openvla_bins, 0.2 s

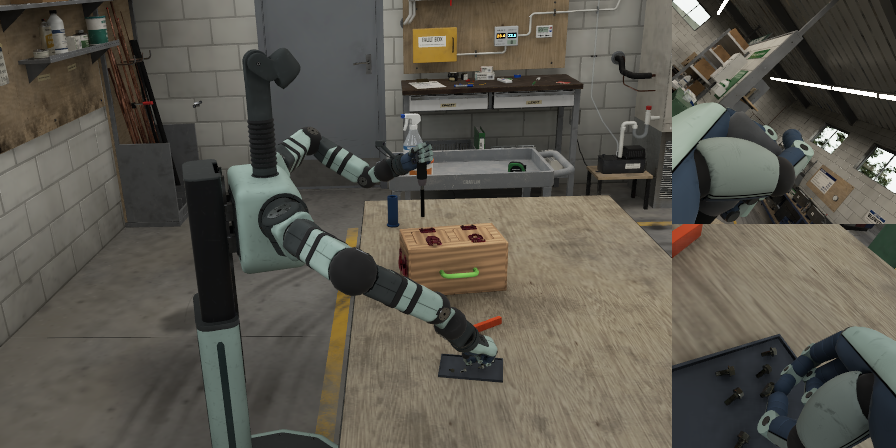R 329 327 1583, -4 77 64, 97 -13 21, 0, tips 15 34 90, 16 45 91, 5 38 53, -8 36 47. L 257 -207 1927, 10 3 -99, -94 34 -8, 0, tips 33 -53 86, 17 -30 66, 5 -27 62, -8 -25 57. Base. Camera 892, -5 -94 -34

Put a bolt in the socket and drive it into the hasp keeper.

140 107 140 160 129 137 0 128 128 128 128 128 128 128 128 128 128 128 128 134 122 112 128 128 128 0 128 128 128 128 128 128 128 128 128 128 128 128 128 128 128
